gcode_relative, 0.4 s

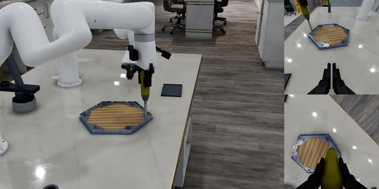R 549 -17 185, 0 -2 -100, 63 -78 1, 34. L 409 276 94, 0 -85 -52, -100 0 0, 4. Camera 814 -1153 620, -22 89 -39, 97 23 -2

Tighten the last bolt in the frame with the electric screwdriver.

T1 G91 G1 X0.0 Y0.0 Z0.0 A0.0 B0.0 C0.0 S0.3
T2 G91 G1 X0.0 Y0.0 Z0.0 A0.0 B0.0 C0.0 S7.0
